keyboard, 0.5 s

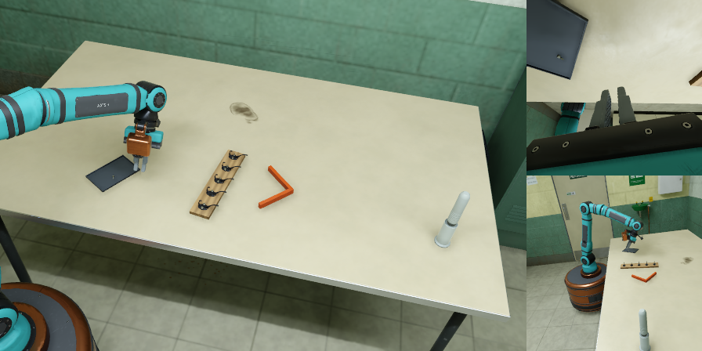R -326 1111 1130, -14 87 -47, 99 14 -4, 12. Base. Camera 1199, 4 71 71, 100 -5 0

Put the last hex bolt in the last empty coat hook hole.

> a79 f16 w43 k16 q9 l7
